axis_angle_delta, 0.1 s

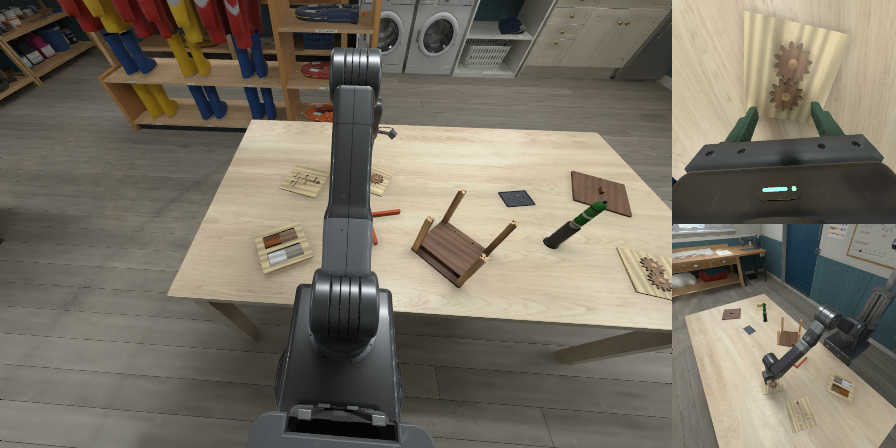R 719 -63 76, 0 0 -100, -99 14 0, 76. Base. Camera -94 5 743, 59 4 -81, 7 -100 0

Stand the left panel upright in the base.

position: -0.1 0.0 -0.7
base: 0.0 0.0 0.0
